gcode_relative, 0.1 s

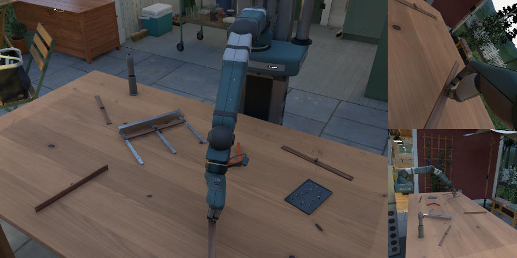R 792 104 72, 5 -14 -99, 95 32 0, 0, tips 15 38 124, 16 56 126, 6 45 63. Base. Camera 1489 362 880, -76 -34 -55, -40 91 -1

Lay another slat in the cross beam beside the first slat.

G91 G1 X-0.2 Y-0.4 Z0.9 A0.0 B0.0 C0.0 S0.5
